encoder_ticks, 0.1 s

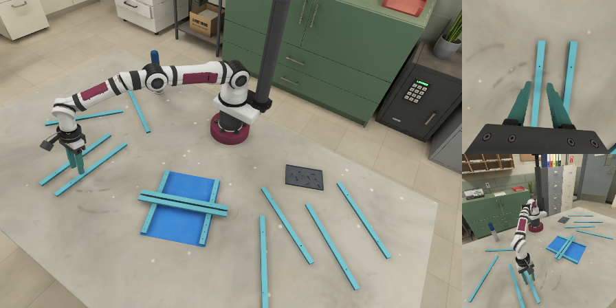R joints 32 74 33 -16 76 127, 532 -301 52, 18 0 -98, -3 -100 0, 33. Camera 809 436 902, -59 -30 -75, -54 84 9
2407,2891,2419,1868,2915,3491,33

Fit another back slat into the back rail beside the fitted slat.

2409,2886,2465,1888,2865,3501,28
